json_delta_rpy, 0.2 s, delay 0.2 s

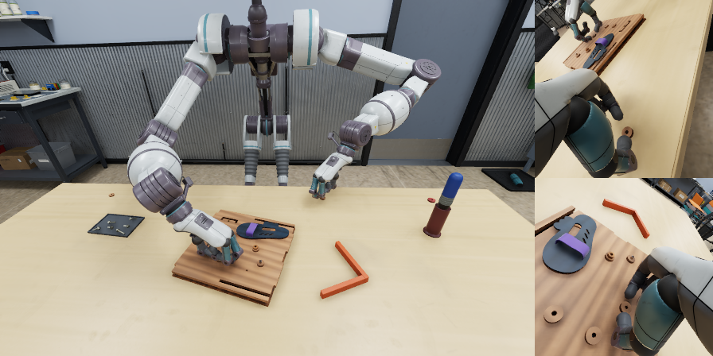R 804 -58 22, 0 -1 -100, 26 97 -1, 14, tips 24 34 133, 26 83 135, 9 55 93. L 481 263 18, -1 0 -100, -71 71 1, 16, tips 24 -32 133, 26 -84 136, 9 -54 92. Base. Camera 1233 127 550, -85 -9 -52, -8 100 -3

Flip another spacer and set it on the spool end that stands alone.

{"left": {"position": {"x": -0.8, "y": -1.8, "z": -4.1}, "grip": 0.08, "thumb": {"thumb_x": 0.0, "thumb_y": -1.2, "thumb_z": -0.5}, "index": {"index_x": 0.0, "index_y": 1.2, "index_z": -0.5}, "middle": {"middle_x": 0.0, "middle_y": 0.5, "middle_z": -2.1}}}
